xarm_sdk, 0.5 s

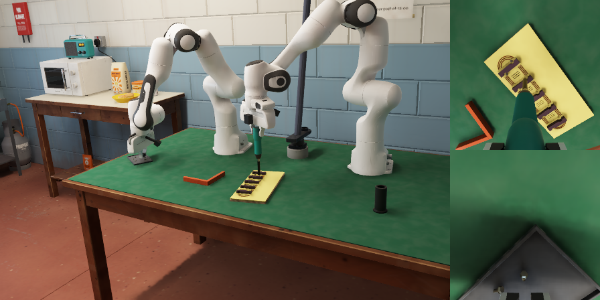R 348 -683 30, 0 0 -100, 98 21 0, 10. L 362 -8 216, 0 -1 -100, 44 90 -1, 34. Camera 1935 900 729, -79 -54 -30, -54 84 -7
right.set_servo_cartesian([347.7, -682.5, 30.3, 179.9, 0.0, 102.2])
right.set_gripper_position(102)
left.set_servo_cartesian([361.9, -7.9, 216.2, -179.5, 0.0, 154.1])
left.set_gripper_position(361)

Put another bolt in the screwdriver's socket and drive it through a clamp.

right.set_servo_cartesian([347.2, -682.8, 17.4, 179.9, 0.0, 102.2])
right.set_gripper_position(104)
left.set_servo_cartesian([360.3, -5.8, 213.2, -179.5, 0.0, 154.2])
left.set_gripper_position(11)
